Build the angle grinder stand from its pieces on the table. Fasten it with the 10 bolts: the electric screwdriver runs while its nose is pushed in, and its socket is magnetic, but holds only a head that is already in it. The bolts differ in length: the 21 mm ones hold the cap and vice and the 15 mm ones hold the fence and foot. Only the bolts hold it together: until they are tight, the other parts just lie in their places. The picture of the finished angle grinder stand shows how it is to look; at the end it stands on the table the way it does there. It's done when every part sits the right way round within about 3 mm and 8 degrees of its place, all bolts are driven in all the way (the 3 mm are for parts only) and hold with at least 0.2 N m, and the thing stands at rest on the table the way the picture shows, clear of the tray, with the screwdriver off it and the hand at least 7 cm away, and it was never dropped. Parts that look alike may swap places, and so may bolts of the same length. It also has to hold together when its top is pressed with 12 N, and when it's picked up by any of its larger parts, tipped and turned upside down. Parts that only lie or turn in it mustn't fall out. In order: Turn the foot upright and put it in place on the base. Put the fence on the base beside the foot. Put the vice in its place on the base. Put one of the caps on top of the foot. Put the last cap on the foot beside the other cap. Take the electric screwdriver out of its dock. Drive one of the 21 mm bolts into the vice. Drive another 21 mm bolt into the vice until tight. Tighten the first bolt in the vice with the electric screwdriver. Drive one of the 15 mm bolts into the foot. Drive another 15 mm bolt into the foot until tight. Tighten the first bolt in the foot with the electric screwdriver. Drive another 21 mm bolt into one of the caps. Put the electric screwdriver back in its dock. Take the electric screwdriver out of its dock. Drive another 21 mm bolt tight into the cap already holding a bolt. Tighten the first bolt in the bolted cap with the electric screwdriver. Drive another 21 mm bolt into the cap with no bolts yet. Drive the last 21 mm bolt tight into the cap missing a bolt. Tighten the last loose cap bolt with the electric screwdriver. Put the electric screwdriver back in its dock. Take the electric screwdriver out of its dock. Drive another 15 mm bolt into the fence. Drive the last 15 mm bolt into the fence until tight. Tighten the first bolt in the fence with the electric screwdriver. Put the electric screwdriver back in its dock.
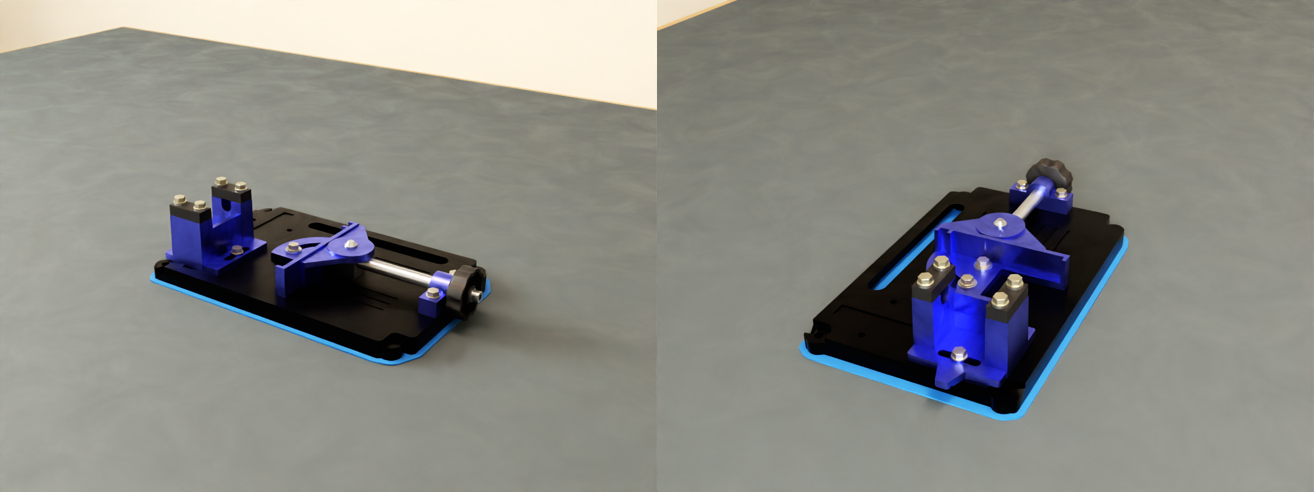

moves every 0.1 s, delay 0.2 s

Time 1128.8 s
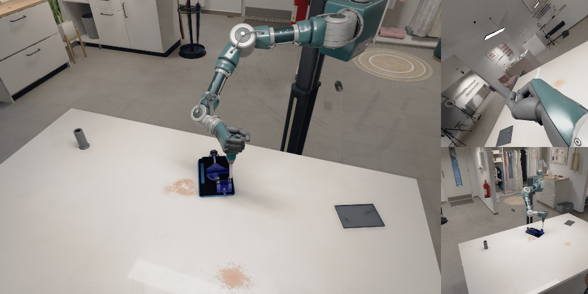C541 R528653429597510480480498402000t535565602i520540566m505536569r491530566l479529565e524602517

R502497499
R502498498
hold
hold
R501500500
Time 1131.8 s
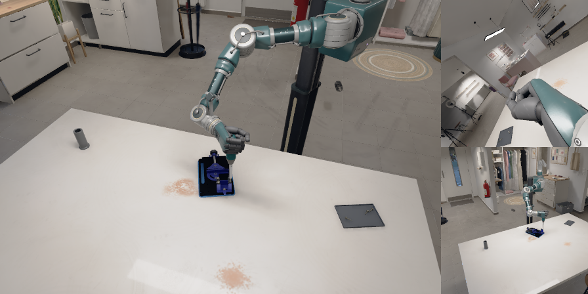C541 R528652429597510480480498402000t535565602i520540566m506536569r491530566l479529565e524602516

hold
R502499500
hold
hold
hold
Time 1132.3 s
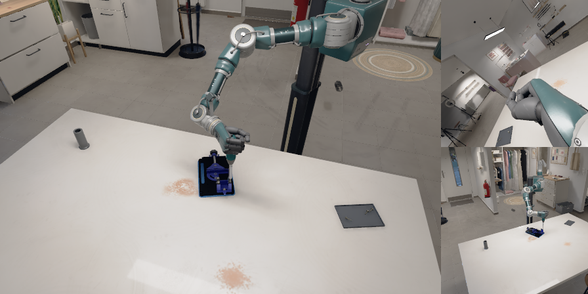C541 R528653428597510480480498402000t535565602i520540566m506536569r491530566l479529565e524602516

Ri500506491l500510482
hold
hold
hold
Rr499513487
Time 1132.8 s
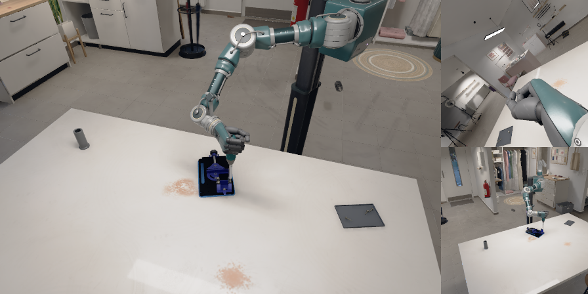C541 R528653429597510480480498402000t535565602i520540566m506536569r491530566l480529565e524602516

hold
R501498501
R501497501
R501497501l499510483
R502497502
R501499502r498513487
hold
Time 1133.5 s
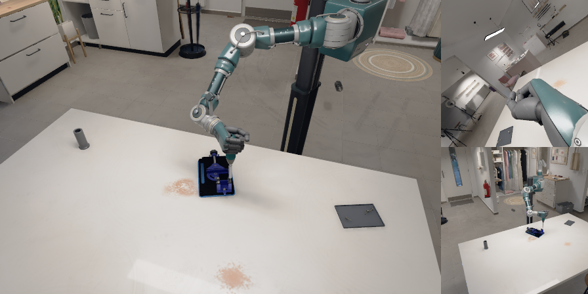C541 R528652429597510480480498402000t535565602i520540566m506536569r491530566l480529565e524602516

hold
R502500499
Rm499507487
R502500500
R502500501
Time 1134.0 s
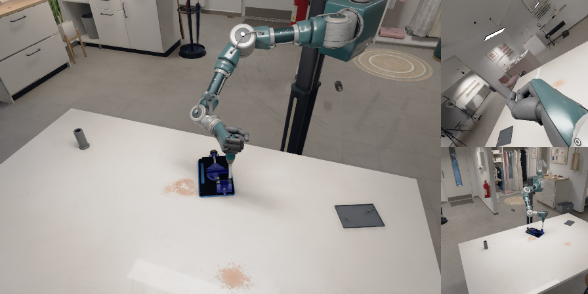C541 R528652429597510480480498402000t535565602i520540566m505536569r491530566l479529565e524602516

R502501501i500505491
R502501500
R502502500
R502502500
R502502500
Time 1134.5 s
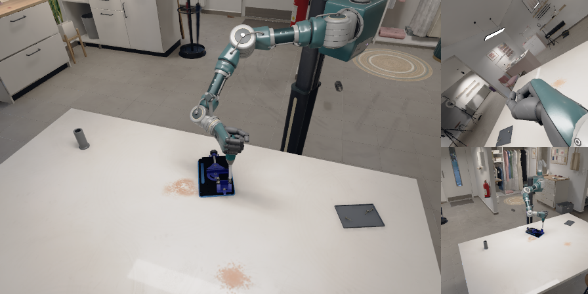C541 R528653429597510480480498402000t535565602i520540566m505536569r491530566l479529565e524603516

R502501499
R502502500
R502502500
R502502500m500507487
R502501500
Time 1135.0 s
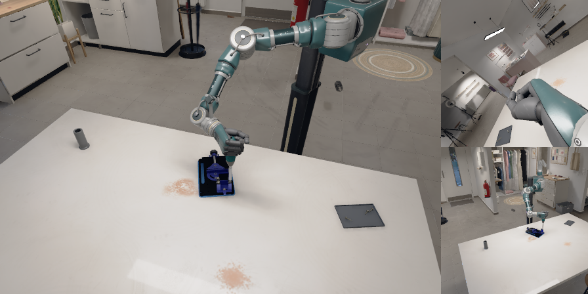C541 R528655429597510480480498402000t535565602i520540566m505536569r491530566l479529565e524604516

R502501500
hold
R502500500
R502501500
hold
R502499500
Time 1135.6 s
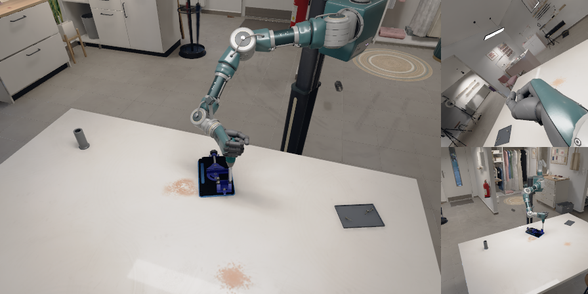C541 R528656429597510480480498402000t535565602i520540566m505536569r491530566l480529565e524605515

hold
hold
hold
hold
hold
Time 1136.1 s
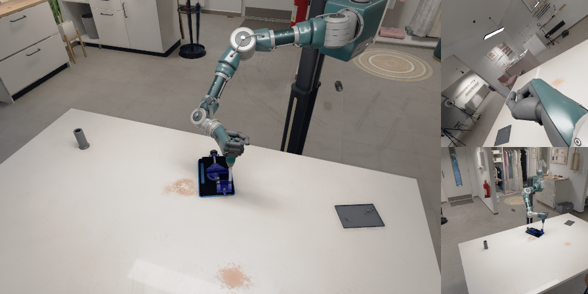C541 R528656429597510480480498402000t535565602i520540566m505536569r491530566l480529565e524605515

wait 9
R501498501m500507488
R501497501
R501495500
R502494500
R502494500
Ri500506492
hold
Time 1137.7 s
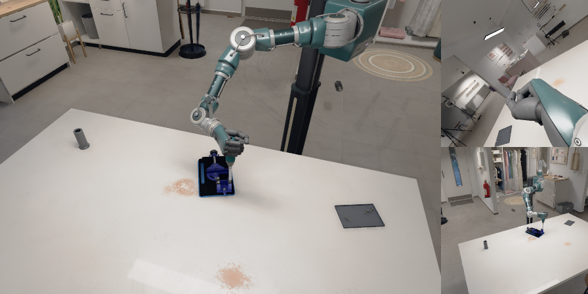C541 R528655429597510480480498402000t535565602i520540566m506536569r491530566l480529565e524604516

R502501500
R502502499
R502502500
R501501500
R502501501
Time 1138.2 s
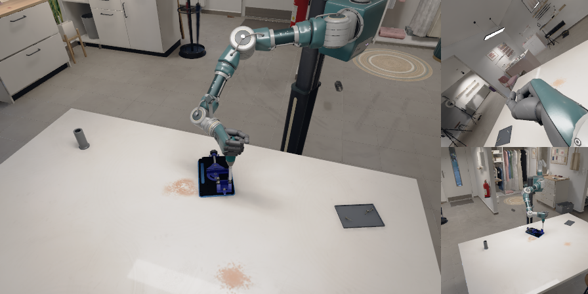C541 R528655429597510480480498402000t535565602i520540566m506536569r491530566l480529565e524604515

R502501500
R503501500
R502501500
hold
R501501500
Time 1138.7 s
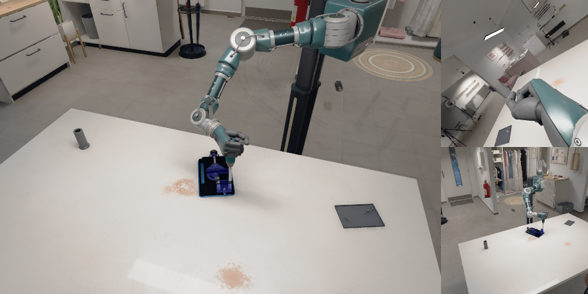C541 R528656429597510480480498402000t535565602i520540566m506536569r491530566l480529565e524605515

hold
R502499500
hold
Rm499507487
hold
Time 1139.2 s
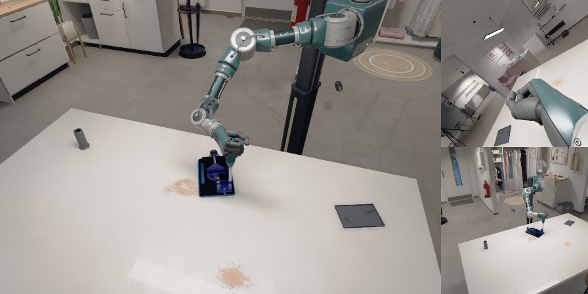C541 R528656429597510480480498402000t535565602i520540566m506536569r491530566l480529565e524605515

Rr498513487
hold
Ri500505491
hold
Rl498510483
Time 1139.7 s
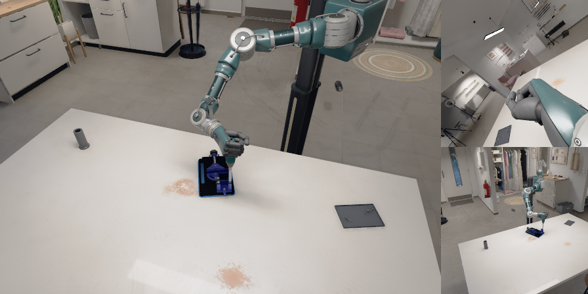C541 R528656429597510480480498402000t535565602i520540566m505536569r491530566l479529565e524605515

hold
Rl499510483
hold
R502500500
hold
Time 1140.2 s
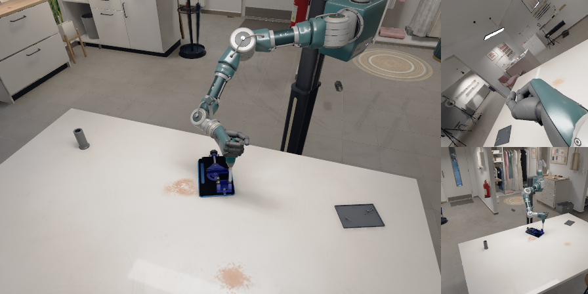C541 R528656429597510480480498402000t535565602i520540566m505536569r491530566l479529565e524605515

R502501501
R502498500
hold
hold
Rm500507488
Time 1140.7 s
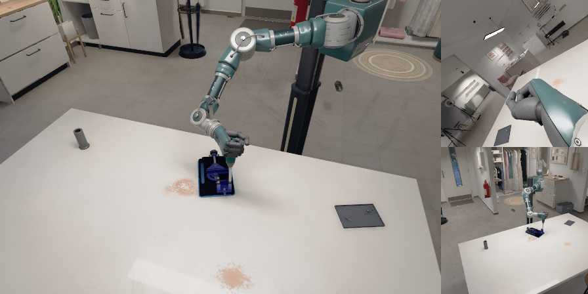C541 R528656429597510480480498402000t535565602i520540566m505536569r491530566l479529565e524605515

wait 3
Rl500510482
hold
R502498501
R502496501
R501494501
R501494501
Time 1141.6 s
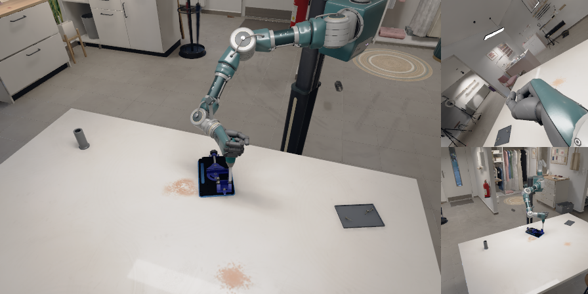C541 R528656429597510480480498402000t535565602i520540566m505536569r491530566l480529565e524604515

R501495501
hold
R502499499
R502501499l499510483
R502502500
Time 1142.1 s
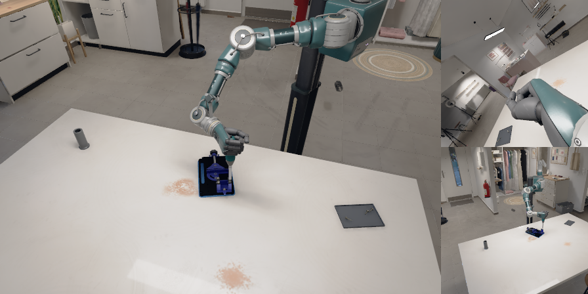C541 R528654429597510480480498402000t535565602i520540566m505536569r491530566l480529565e524603516

R501502501
R501501500
R502501500
hold
R502501500
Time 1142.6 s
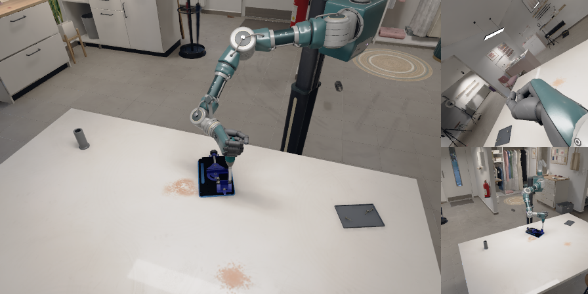C541 R527655429597510479480498402000t535565602i520540566m505536569r491530566l479529565e524605515

hold
R502500500m500507487
R502500501
hold
R502501501
R502501500500500501500
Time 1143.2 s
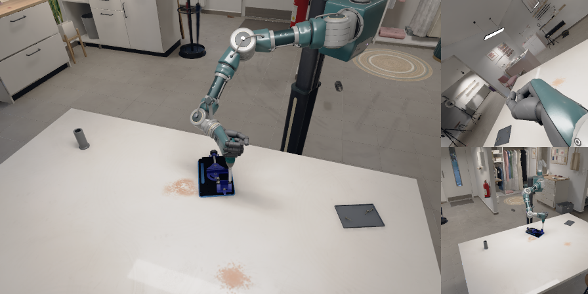C541 R528656429597510480480497402000t535565602i520540566m506536569r491530566l480529565e524605515

R502499500i500506492
hold
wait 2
Rr499513487
hold
hold
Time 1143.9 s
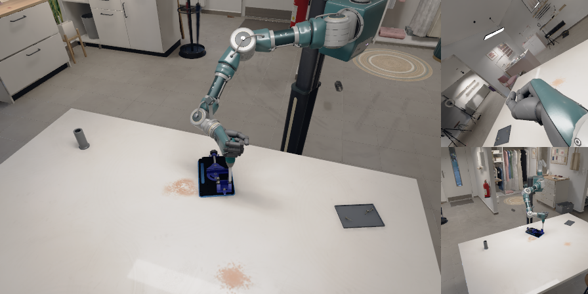C541 R528656429597510480480497402000t535565602i520540566m506536569r491530566l480529565e524605515

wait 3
R501500500
R501502500500500500500r498513487
hold
R501502500500500500500
R502502500
R502503501500500499500
Ri499506491m499507488
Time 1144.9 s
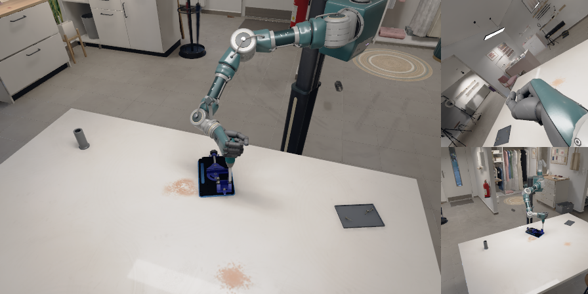C541 R527657429597510479480497402000t535565602i521540566m506536569r491530566l480529565e525606514

hold
R502503500
hold
R502503500500500499500
hold
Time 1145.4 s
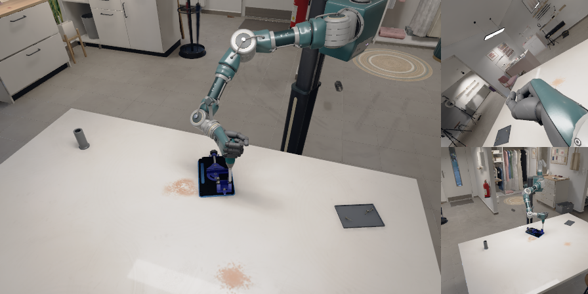C541 R528657429597510479480497402000t535565602i520540566m505536569r491530566l480529565e525606514

hold
R502502500
hold
hold
hold
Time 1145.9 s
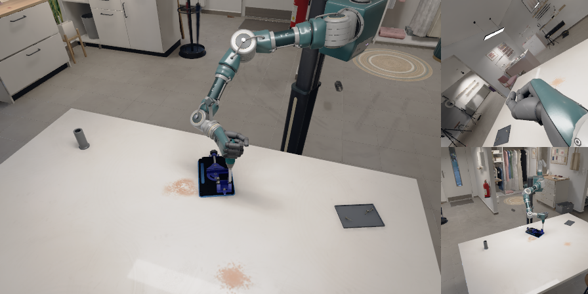C541 R528657429597510479479497402000t535565602i520540566m505536569r491530566l480529565e525607514

hold
Rr498513487
hold
hold
Rm500507487
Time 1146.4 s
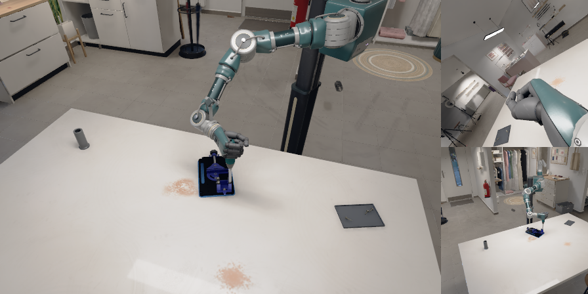C541 R528657429597510479479498402000t535565602i520540566m505536569r491530566l480529565e525607514

hold
hold
hold
R502501501
hold
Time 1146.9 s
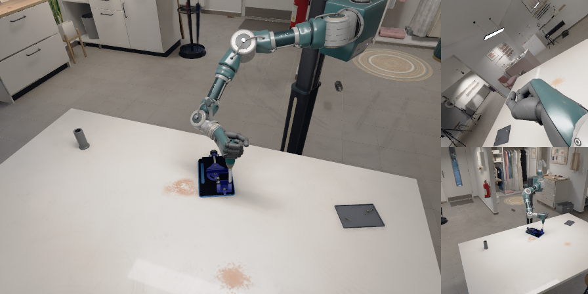C541 R527658429597510479479498402000t535565602i520540566m506536569r491530566l480529565e525607514

hold
hold
hold
hold
hold
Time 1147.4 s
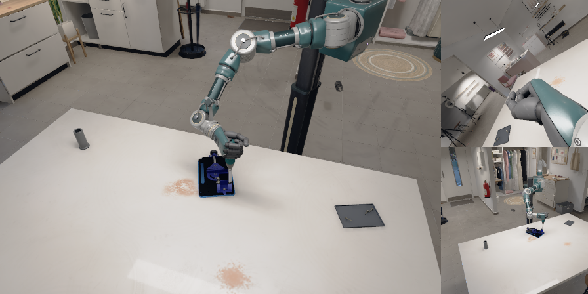C541 R527658429597510479479497402000t535565602i520540566m506536569r491530566l480529565e525607514

hold
Ri500505491
hold
hold
hold
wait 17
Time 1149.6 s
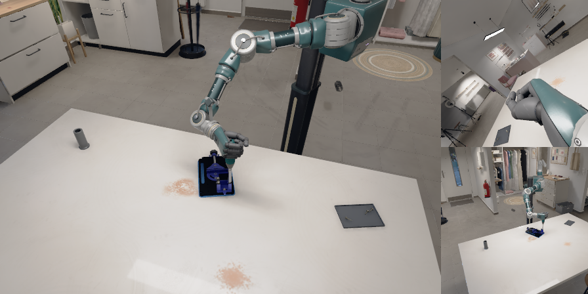C541 R527658429597510479479497402000t535565602i520540566m506536569r491530566l480529565e525607514

hold
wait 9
Rm499507488
hold
hold
hold
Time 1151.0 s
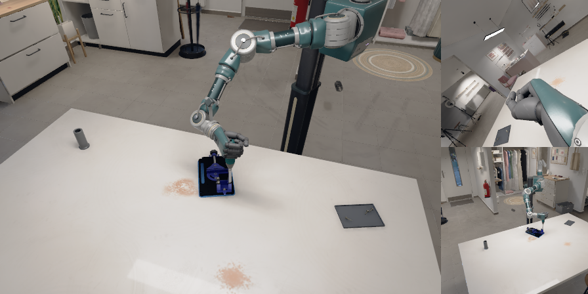C541 R527658429597510479479497402000t535565602i520540566m505536569r491530566l480529565e525607514

hold
hold
hold
hold
Ri499506491
hold
hold
Rm500507487
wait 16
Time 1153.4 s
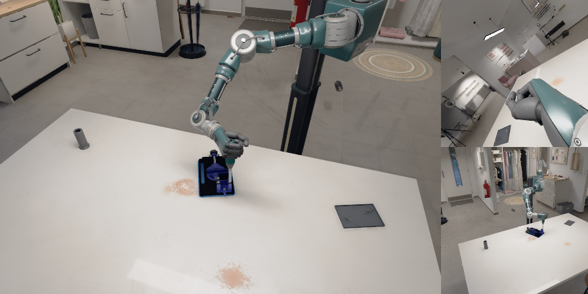C541 R527658429597510479479497402000t535565602i520540566m505536569r491530566l480529565e525607514

hold
Ri500505491
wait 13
R502499500
R502494500500500500500
R502489500500500502500l499510482
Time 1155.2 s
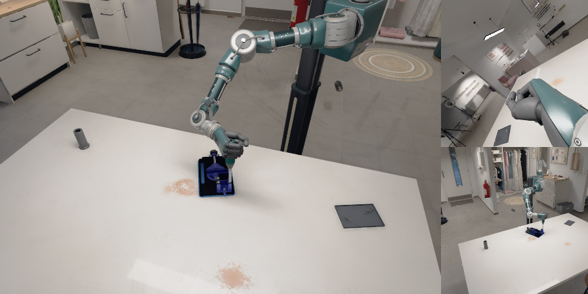C541 R527658429597510479479497402000t535565602i520540566m505536569r491530566l480529565e525607514

R503482499499500503500
R506481496498501505500
R511487489495502510500
R514493482493502515500
R516498479492502518500
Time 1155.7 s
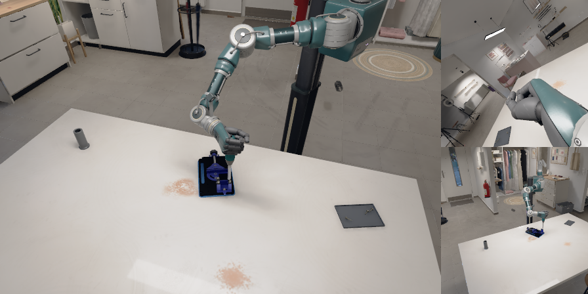C541 R528652427597514478479495402000t535565602i520540566m505536569r491530566l480529565e524600516

R517500479492502519500
R517500481492503519500
R517499482493502520500
R517500483493502520500
R518502482493501520500
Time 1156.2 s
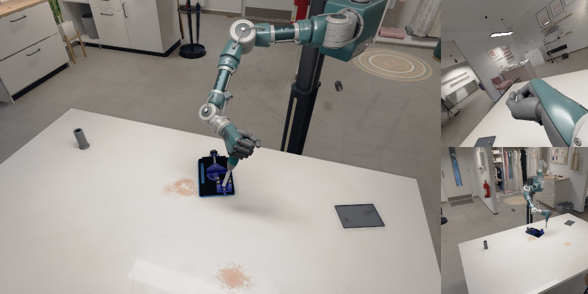C541 R535652417588538471480474405000t535565602i520540566m505536569r491530566l480529565e524598517

R517504483493501520500
R517504484494500520500
R517505484494500520500
R517505484494500520500
R516505485495500521500
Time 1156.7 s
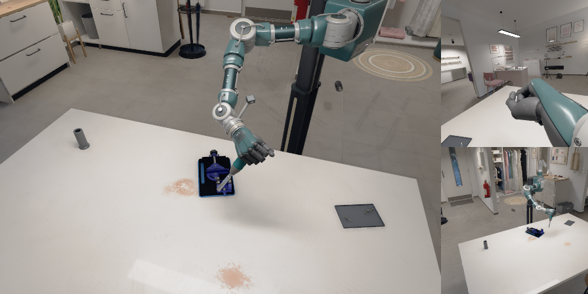C541 R543655408571561465491458410000t535565602i520540566m505536569r491530566l480529565e524598516

R515504486495499521500
R515504487495498521500
R515505487495498520500
R515506487496498520500
R515506488496498521500
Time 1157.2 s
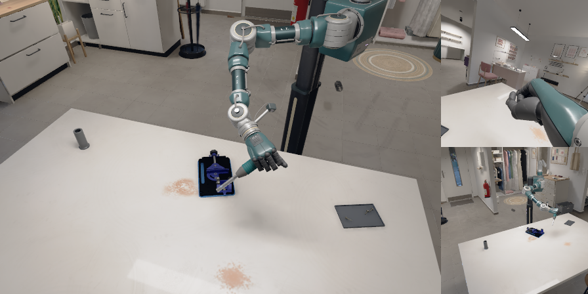C541 R549659400548578459508449414000t535565602i520540566m505536569r491530566l480529565e524599513

R515506489497497521500
R514505490497497521500i499506492
R513506491498496521500
R513507491498496521500
R513507492499496521500
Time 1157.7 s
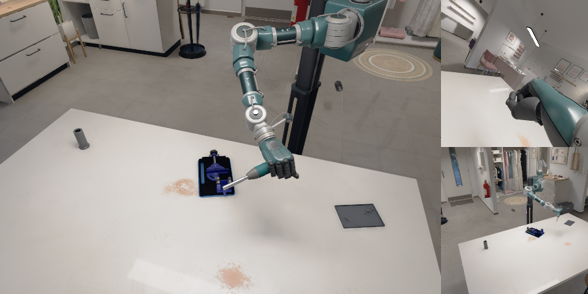C541 R555663393521587455530450418000t535565602i520540566m505536569r491530566l479529565e525598507

R513507493499496520500
R513507494499495520500
R513508494500494520500
R513507495501494520500
R511508495501494520500
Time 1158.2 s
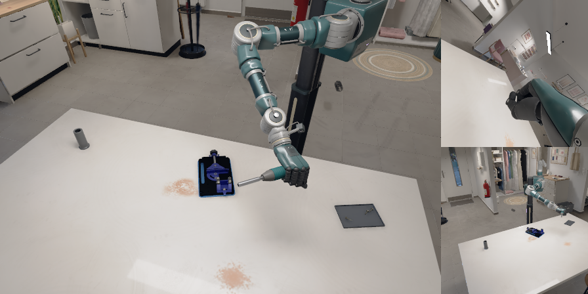C541 R560667389494588453552463423000t535565602i520540566m505536569r491530566l479529565e526593497

R511507496501493520500l500511483
R511507497502493520500
R511507498503493519500
R511507498503493519500
R511507499503492518500i500505491r499513487
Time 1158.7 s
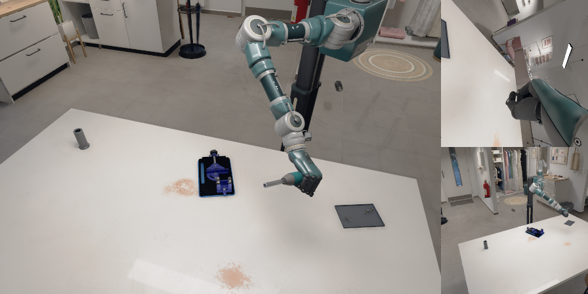C541 R564672387470583454569486429000t535565602i520540566m505536569r491530566l480529565e532583483

R510507500504492518500l499510483
R509508502504491518500
R509508503505491518500
R509507503505491517500
R509507503505491516500
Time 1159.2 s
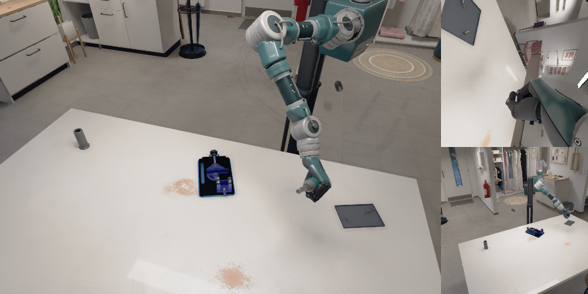C541 R568676386452574453579514441000t535565602i520540566m505536569r491530566l480529565e540578471

R508507504506490516500
R507507505507489516500
R506507506507489515500r498513487
R507507507507489515500
R507507508507489514500
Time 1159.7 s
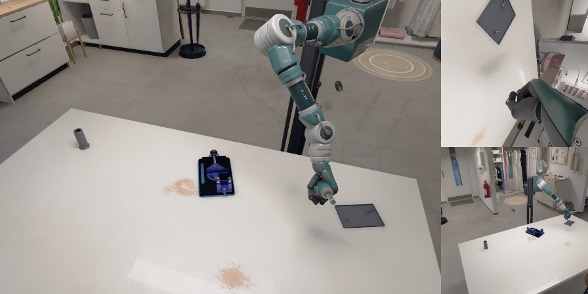C541 R571680387440564451580542458000t535565602i520540565m505536569r491530566l480529565e545579464

R507507508508489514500l498510483
R506507509508489514500
R505507509509489513500
R504508511509488512500l499510483
R503508512510488512500
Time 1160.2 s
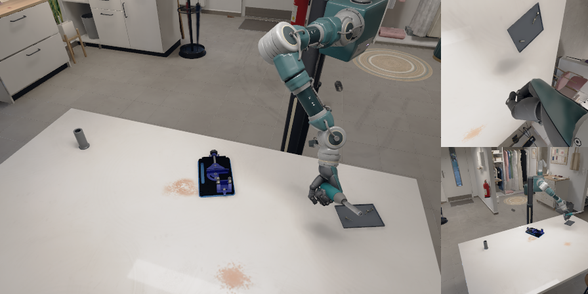C541 R574684390435554447572566480000t535565602i520540565m505536569r491530566l479529565e547584460

R503508512510488512500i500506492
R503507512510488511500
R502508513510488510500
R500508514511488510500
R499509515511488510500r498513487
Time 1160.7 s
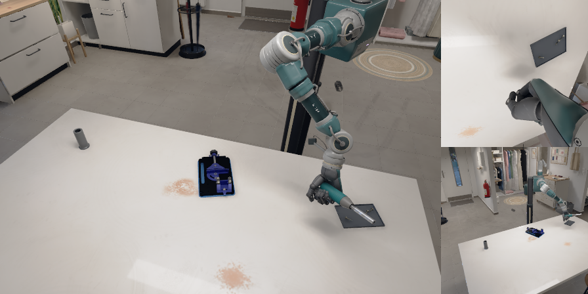C541 R576689395436550442557582507000t535565602i520540565m505536569r491530566l480529565e548590459

R497509515511487509500
R496509517512487509500
R495509518512488509500
R494510520512488508500l499510482
R491512521513488507500
